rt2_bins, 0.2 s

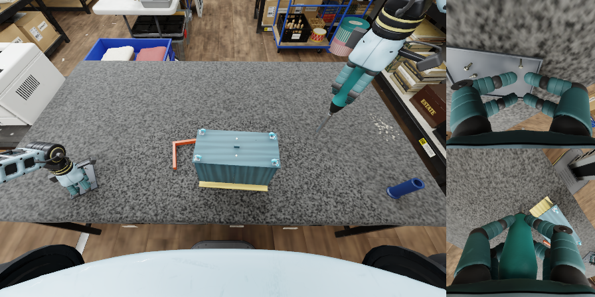R 456 -286 1159, 2 -2 -100, -70 71 -3, 12, tips 18 -15 129, 19 13 129, -19 7 128, -19 -8 128. L 366 545 775, -9 11 -99, -79 -61 0, 8, tips 19 12 109, 19 -12 110, -19 -12 109, -19 12 109. Base. Head 0 58. Camera 123 1 1445, 53 0 -85, 0 -100 0

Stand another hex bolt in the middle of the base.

0 128 128 128 128 128 128 255 128 128 128 128 128 128 128 128 128 128 128 128 125 132 126 129 128 128 235 128 128 128 128 128 128 128 128 128 128 128 128 128 128 128 128 128
